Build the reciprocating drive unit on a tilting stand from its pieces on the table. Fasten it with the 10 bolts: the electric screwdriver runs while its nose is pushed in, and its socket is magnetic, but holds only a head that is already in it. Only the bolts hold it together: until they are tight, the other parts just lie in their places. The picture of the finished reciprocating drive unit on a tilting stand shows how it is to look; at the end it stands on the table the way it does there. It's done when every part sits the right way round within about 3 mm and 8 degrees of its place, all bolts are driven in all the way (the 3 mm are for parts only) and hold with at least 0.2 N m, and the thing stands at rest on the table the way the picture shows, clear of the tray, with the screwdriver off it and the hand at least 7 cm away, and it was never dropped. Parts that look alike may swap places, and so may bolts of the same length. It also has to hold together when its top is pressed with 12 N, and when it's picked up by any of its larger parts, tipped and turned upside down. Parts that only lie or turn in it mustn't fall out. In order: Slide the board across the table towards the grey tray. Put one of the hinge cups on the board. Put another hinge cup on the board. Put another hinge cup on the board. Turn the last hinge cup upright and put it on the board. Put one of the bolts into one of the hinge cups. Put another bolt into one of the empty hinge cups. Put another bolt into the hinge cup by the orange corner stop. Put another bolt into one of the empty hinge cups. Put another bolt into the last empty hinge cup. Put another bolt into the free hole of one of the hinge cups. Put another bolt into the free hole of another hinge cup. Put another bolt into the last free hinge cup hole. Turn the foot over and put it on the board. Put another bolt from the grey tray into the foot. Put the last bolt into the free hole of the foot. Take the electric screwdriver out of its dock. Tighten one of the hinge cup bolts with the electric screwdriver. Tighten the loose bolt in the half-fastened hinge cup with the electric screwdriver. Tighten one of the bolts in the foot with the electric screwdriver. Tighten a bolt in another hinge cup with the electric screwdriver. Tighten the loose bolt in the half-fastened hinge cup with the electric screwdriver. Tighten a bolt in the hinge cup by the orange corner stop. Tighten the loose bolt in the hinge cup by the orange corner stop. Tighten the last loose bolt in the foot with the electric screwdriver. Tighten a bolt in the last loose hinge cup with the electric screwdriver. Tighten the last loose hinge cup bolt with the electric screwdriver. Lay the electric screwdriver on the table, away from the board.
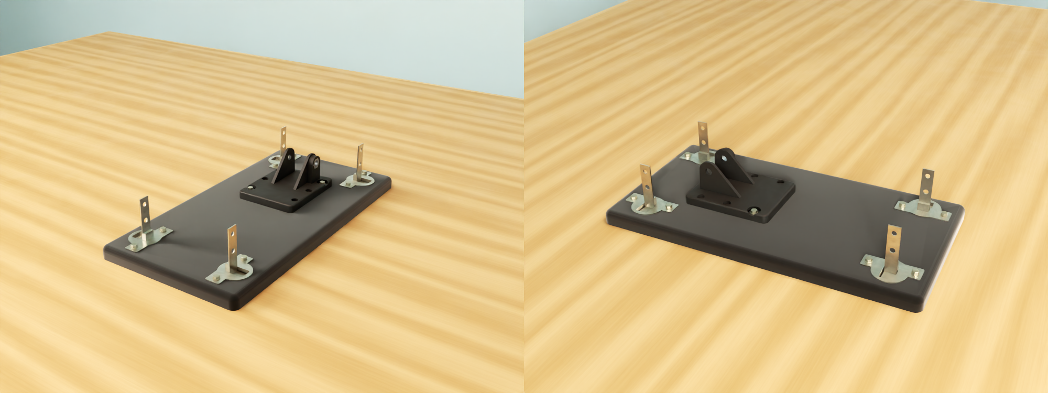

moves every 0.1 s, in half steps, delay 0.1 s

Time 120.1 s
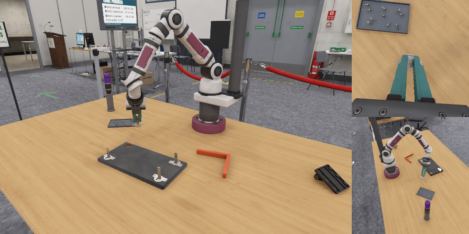C522 R454600485492584554599502513010

R494498447492534501500
R494500445492534501500
R492502442490536501500
R492502444490536501500
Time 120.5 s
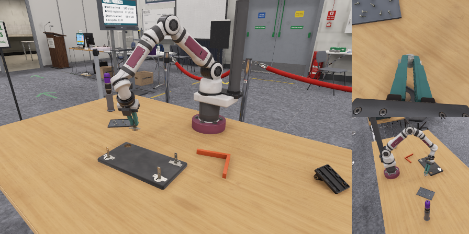C522 R452600473505587549599502487010

R494502447492534503500
R494502445492534503500
R492502444492534501500
R490508446492530501500
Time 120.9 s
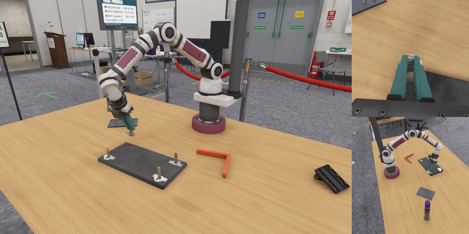C522 R451600461516590541592501462010

R489516450494524501500
R492524469496514501500
R496526487
R499518496
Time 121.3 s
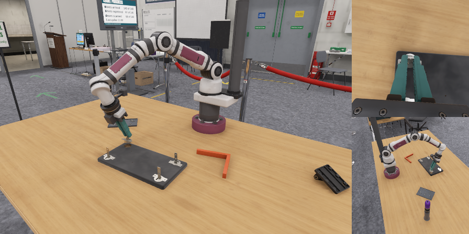C522 R449604452521591535586500449010

hold
hold
hold
hold
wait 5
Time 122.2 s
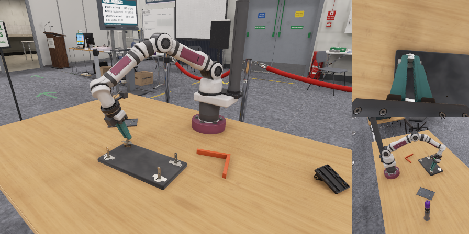C522 R449605452521591535586500449010

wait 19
R498504500
R498508500
R498508500500502500500
R498506500
R500504502
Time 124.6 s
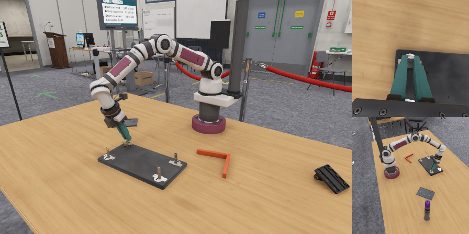C522 R449607452521591535586500449010

R502504502
R502502502504500499500
R500504502509500495500
R498504500511500492500
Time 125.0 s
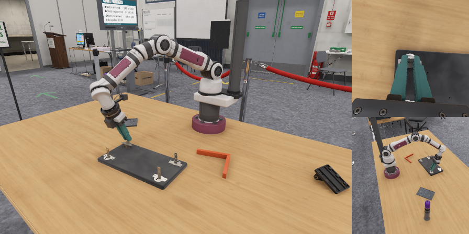C522 R449607452521591536586500448010

R498504498513500492500
R498504498515498492500
R496506497515498492500
R496506497513500492500
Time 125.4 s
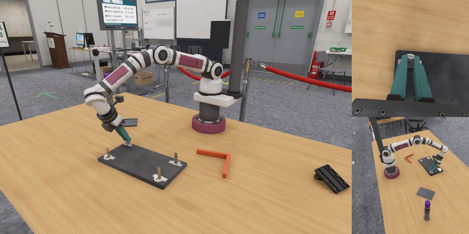C522 R448608452527586544586500449010

R496508497511500494500
R498508498
R498508498
R500504500498500502500
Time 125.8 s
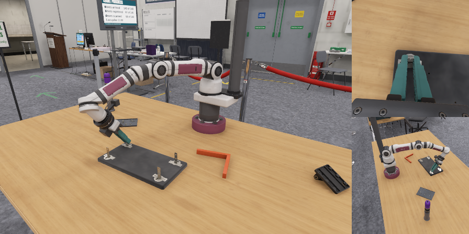C522 R448609451531580551586500449010

hold
hold
hold
hold
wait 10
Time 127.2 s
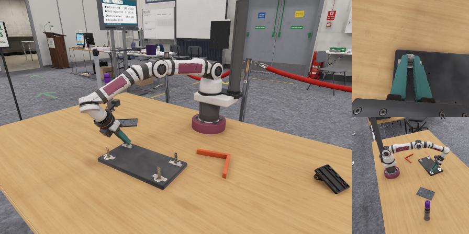C522 R448610451530581550586500449010

hold
hold
hold
hold
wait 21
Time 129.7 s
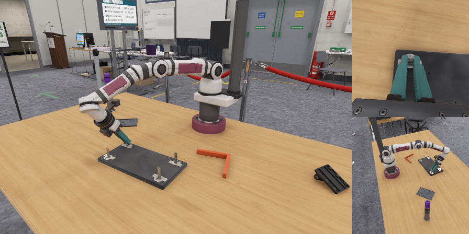C522 R448610451530581550586500449010

hold
hold
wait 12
R498502500500500500512
hold
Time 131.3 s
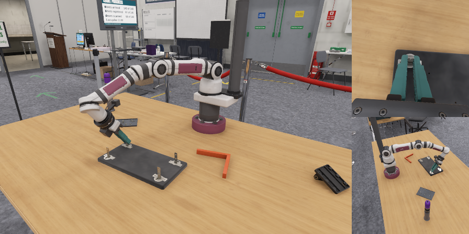C522 R448610451530581550586500449010

R500502500
hold
hold
R500486498
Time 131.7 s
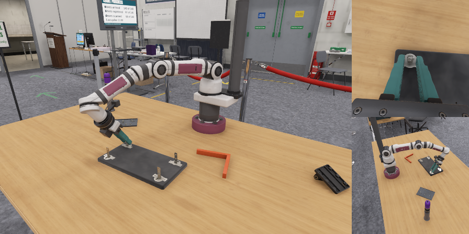C522 R448610451530581550586500449022

R500468498
R502452502
R501442506
R495448521498496500500
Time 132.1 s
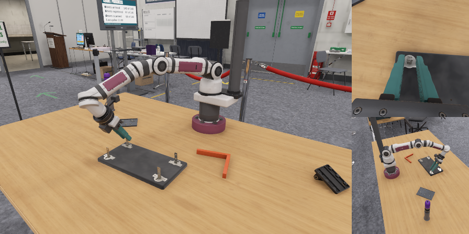C522 R448604451530581550586500449022

R486458540496490501500
R477472561490482503500
R470484579485474504500
R465492588483470506500
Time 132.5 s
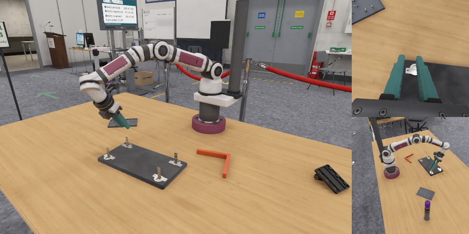C522 R445595459525584548589499455022

R463496590483468506500
R465500590481468505500
R467502590481468505500
R467502590483466506500
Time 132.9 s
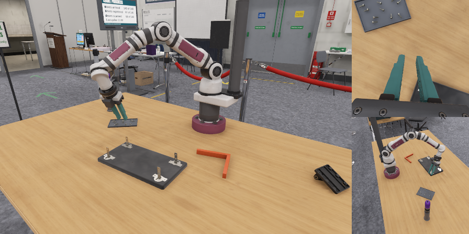C522 R438594478512591540597497477022

R465500588483466506500
R468502582485472506500
R473508575487478504500
R482516556493486503500
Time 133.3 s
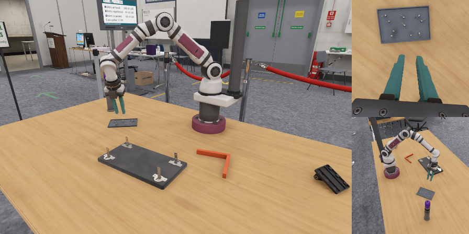C522 R431594497501596529600499500022

R489522535
R493518517500498502500
hold
hold
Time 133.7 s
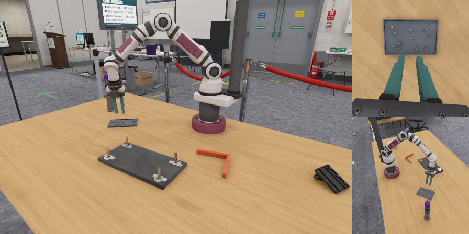C522 R429598505498597525600501506022

hold
R500500500
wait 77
R501496504
R505490509498504502500
